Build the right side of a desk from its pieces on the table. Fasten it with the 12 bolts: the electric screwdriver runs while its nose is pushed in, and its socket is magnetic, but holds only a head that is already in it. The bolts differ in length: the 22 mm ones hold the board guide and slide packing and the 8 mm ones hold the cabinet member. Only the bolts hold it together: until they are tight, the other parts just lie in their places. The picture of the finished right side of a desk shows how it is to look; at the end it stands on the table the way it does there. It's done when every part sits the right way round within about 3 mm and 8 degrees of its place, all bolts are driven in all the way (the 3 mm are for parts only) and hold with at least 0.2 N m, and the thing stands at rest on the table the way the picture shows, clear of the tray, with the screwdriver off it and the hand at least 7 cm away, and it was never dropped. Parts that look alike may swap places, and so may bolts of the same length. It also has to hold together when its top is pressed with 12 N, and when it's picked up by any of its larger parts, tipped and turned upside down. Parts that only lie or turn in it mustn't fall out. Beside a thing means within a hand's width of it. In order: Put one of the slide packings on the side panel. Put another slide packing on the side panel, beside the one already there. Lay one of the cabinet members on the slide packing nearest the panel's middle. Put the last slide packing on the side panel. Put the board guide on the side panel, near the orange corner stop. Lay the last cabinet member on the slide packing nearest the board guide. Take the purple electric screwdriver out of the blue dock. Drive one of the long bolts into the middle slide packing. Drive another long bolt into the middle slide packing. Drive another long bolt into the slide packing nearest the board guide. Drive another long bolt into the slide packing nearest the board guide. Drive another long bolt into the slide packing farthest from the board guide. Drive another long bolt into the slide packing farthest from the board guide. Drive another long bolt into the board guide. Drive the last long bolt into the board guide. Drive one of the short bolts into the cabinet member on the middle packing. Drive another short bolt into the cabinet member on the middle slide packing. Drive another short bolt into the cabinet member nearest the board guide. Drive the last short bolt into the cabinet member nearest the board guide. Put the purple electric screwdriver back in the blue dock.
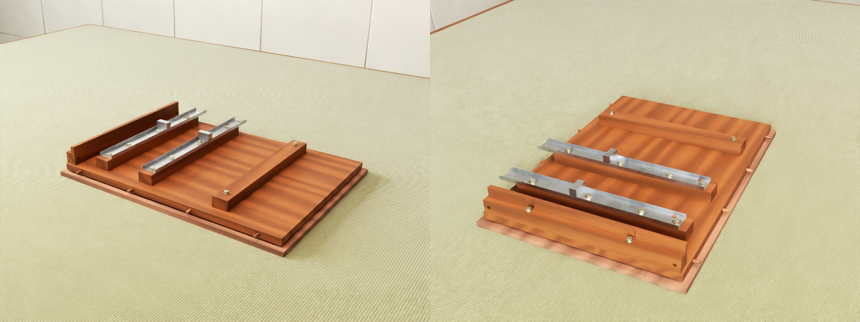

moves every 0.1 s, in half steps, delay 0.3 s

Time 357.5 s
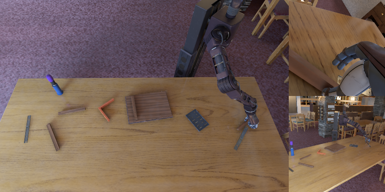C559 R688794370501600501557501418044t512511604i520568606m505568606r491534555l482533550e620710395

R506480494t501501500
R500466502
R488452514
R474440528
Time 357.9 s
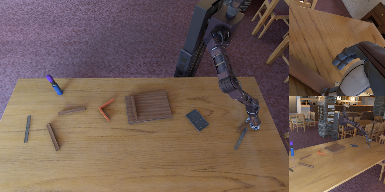C559 R689793367501600501557501418045t512510604i520568606m505568606r491534555l482533550e622708395

R463432543
R457424553e436454495
R453420557
R453422557
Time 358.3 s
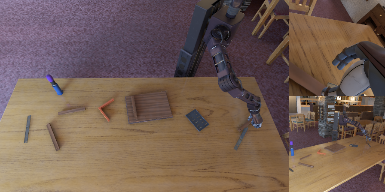C559 R687783370501600501557500418044t513511604i520568606m505568606r491534555l482533550e614702394

R459432553
R467446543
R478464528
R490482514
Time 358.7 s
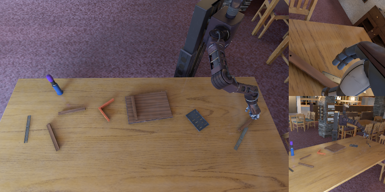C559 R678768381501600500557500418044t513511604i520568606m505568606r491534555l482533550e601694394

hold
hold
hold
hold
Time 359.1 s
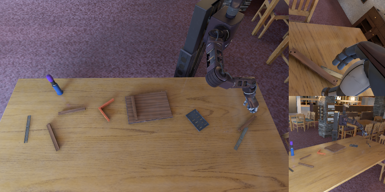C559 R674762385501600501557500418044t513511604i520568606m505568606r491534555l482533550e597693395

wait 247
R502504500
R506512496t500502500i500498500m500498500
R514528488500498500500t500505500i500497500m500497500
R524544482t500510499i500495499m500495499r500500498l501500499
R532560474t501517497i499491499m500492498l501500498
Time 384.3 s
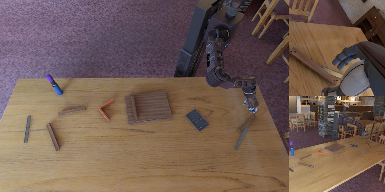C559 R674763385501600501557500418043t513511604i520567606m505567606r491534555l482533550e598693394

R540570467498498500500t501515497i499491499m500491498r500500497
R539574465498496500500t499495501i500501501m500501501r500500501l500500501
R538574467t499490502i501504500m500503501e556536501
R532568476500496500500i501504500
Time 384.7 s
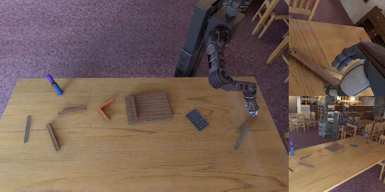C559 R679772381501600501558501418023t513524603i519560605m505560604r491533554l482533548e606698394

R524558482l500500501
R514548490
R506540494
R502530498
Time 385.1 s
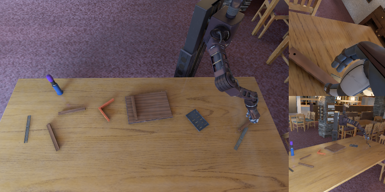C559 R686786375500600502560501420031t513518604i520562605m505561605r491533555l482533549e616705394

R500522500
R500512502
R500506502
R502502502
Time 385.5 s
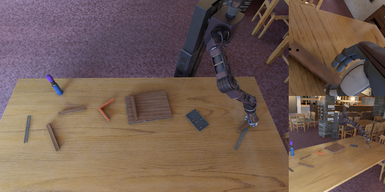C559 R687794373500600501560501420032t513517604i520562605m505562605r491533555l482533550e618710395

hold
hold
hold
hold
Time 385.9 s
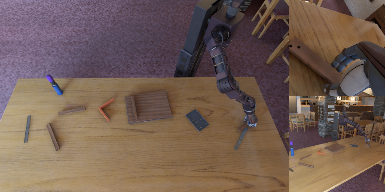C559 R687796373500600501560501420032t513517604i520562605m505562605r491533555l482533550e619711395

hold
Rt500505500i500496500m500496500
hold
Ri500496500m500496500
Rt500504500i500496500m500496500
Ri500496500m500496500
Rt500503500i500496500m500496500
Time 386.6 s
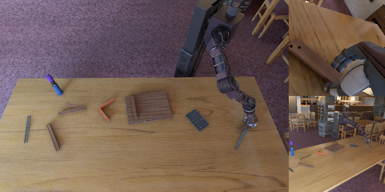C559 R687796373500600501560501420025t513521604i520559605m505558605r491533555l482533550e619711395

Rt500499500i500496500m500498500
Rt500502500i499500500m500499500
Rt500505499i499500500r500501499l500500499
Rt501507499i500499500m500498500r500500498l500500498
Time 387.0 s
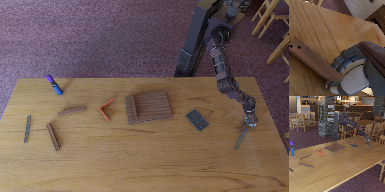C559 R687796373500600501560501420019t513523605i520554605m505554605r491533555l482533550e619711395

Rt500505499m500497499r500500497
R500498502i500497499l501500498
Rr500501498
hold
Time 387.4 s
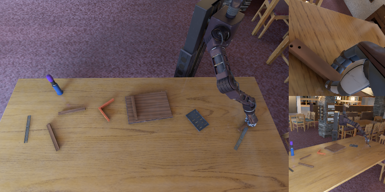C559 R687796373500600501560501420018t513524604i520555606m506555606r492534554l482533549e619711395

Rl500501499
hold
hold
hold
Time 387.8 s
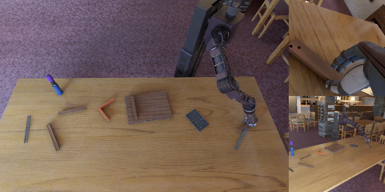C559 R687796373500600501560501420018t513524604i520554605m506554605r492535551l482534546e619711395

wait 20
Rt501505499
hold
hold
Ri500498500
Rt500505499
hold
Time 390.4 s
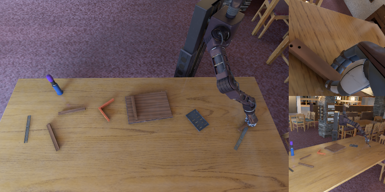C559 R687796373500600501560501420018t513524605i520554605m506554605r492535551l482534546e619711395

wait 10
Rt500504499
hold
hold
hold
hold
R500494502
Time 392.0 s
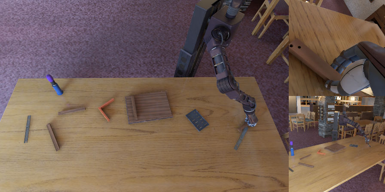C559 R687796373500600501560501420018t513524604i520554606m506554605r492535551l482534546e619711395

R500488502
R500480502
R500468502e494476494
R500454502
R500448502
R500448504
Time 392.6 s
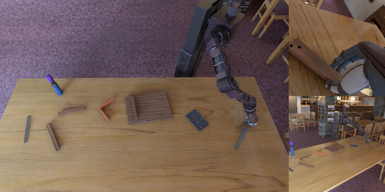C559 R687792373500600501560501420018t513524604i520554606m506554605r492535551l482534546e618708395

R500458504
R500470502
R500484500
R502492502
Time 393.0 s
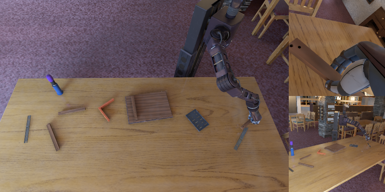C559 R687783373501600501560501420018t513524604i520554606m506554605r492535551l482534546e615703394

hold
hold
hold
hold
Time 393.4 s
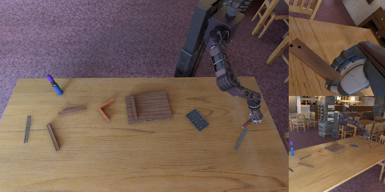C559 R687781373500600501560501420018t513524604i520554606m506554605r492535551l482534546e615702394

B498500500
B488500500
R498498502 B472499500
R494494506 B457499500
B451499500
B454500500
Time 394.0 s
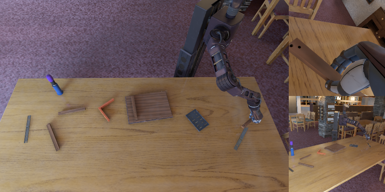C559 R686782375500600502560501420018t513524604i520554606m506554605r492535551l482534546e611701397

B466500500
B483500500
hold
hold
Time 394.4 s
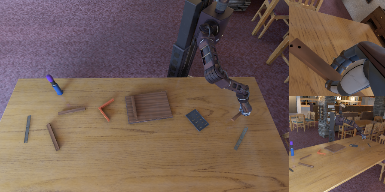C559 R670780389501600501560500420018t513524604i520554606m506554605r492535551l482534546e597702410

hold
hold
hold
hold
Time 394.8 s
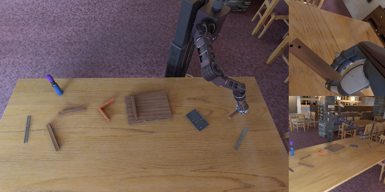C559 R669781390500600501560501420018t513524604i520554606m506554605r492535551l482534546e597702410

hold
hold
hold
hold
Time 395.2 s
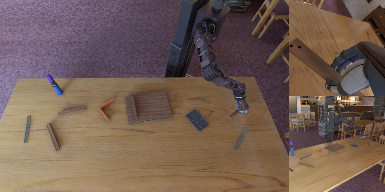C559 R669781390500600501560501420018t513524604i520554606m506554605r492535551l482534546e597702411

hold
R498498504
R492500510
R484504518
R470510532
R457514547
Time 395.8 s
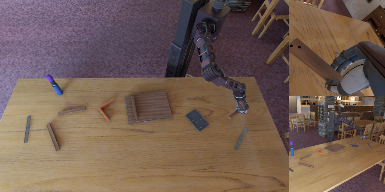C559 R669781390500600501560501420018t513524604i520554606m506554605r492535551l482534546e596702411

R443520561
R437522571e450514507
R439524569
R447522563
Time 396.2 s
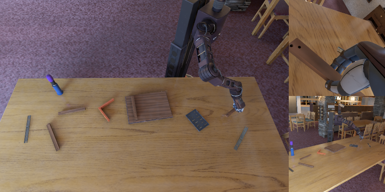C559 R662783397500600501560501420018t513524604i520554606m506554605r492535551l482534546e589704411

R459526547
R470528532
R484528518
R494524508
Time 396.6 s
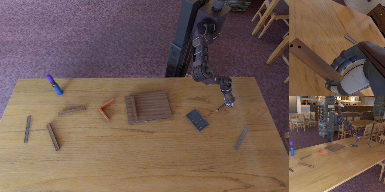C559 R651788409501600501560500420018t513524604i520554606m506554605r492535551l482534546e581707413

R500518504
R502510502
hold
hold
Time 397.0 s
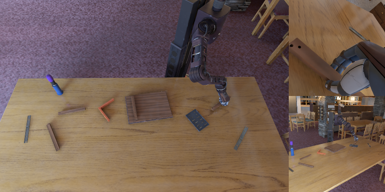C559 R648793412500600501560501420018t513524604i520554606m506554605r492535551l482534546e581710413

R500500502
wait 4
R500500502
R500502500
R500504500
R500504502
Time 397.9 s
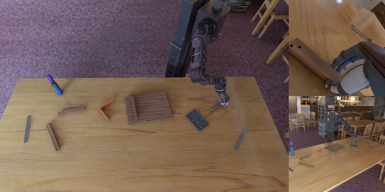C559 R648794412500600501560501420018t513524604i520554606m506554605r492535551l482534546e581711413

R502504502
R502504502
R502506502e506498498
R500506502
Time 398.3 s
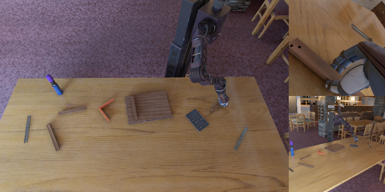C559 R648795412500600501560501420018t513524604i520554606m506554605r492535551l482534546e581711413

R500504502
R500498502
hold
hold
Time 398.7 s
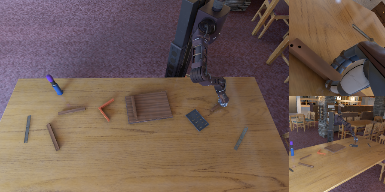C559 R648796412501600501560501420017t513524604i520554606m506554605r492535551l482534546e582711413

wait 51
Rm500498500
hold
hold
hold
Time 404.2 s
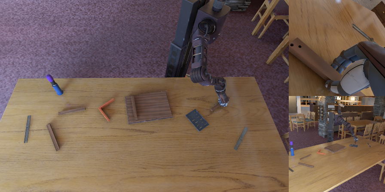C559 R648796412500600501560501420017t513524604i520554606m506554605r492535551l482534546e582711413

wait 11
Rt500502499m500498499
Rt500501500i500499500m500499500
Rt500499500i500502500m500502500
Rt500497500i500503500m500503500
Rt500498500i500503500m500503500
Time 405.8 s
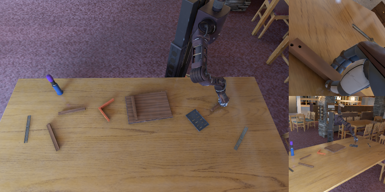C559 R648796412500600501560501420018t513524604i520554606m506554606r492535551l482534546e582711413

Rt500499500m500503500r500500501l500500501
Rt500497500i500504500m500505500r500500502l500499502
Rr500499503l500499502
Rt500497500m500502500l500499502
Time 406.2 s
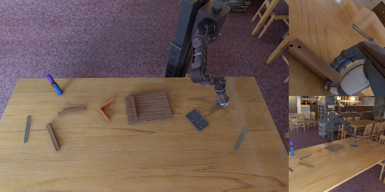C559 R648796412500600501560501420024t513521604i520557606m506557606r492535551l482534546e582711413

Rr500500502
hold
Rr500500501l501500501
hold
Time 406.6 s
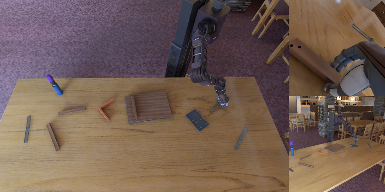C559 R648796412500600501560501420030t512518604i520561606m506561606r492534555l482533550e582711413

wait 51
R500500502498500498500
R498498502494500496500
R496498502486500492500t500501500i500499499m499499499
R494496502480500486500i500499500
R494498502474500480500i500499500m500499500
R492498502472500478500
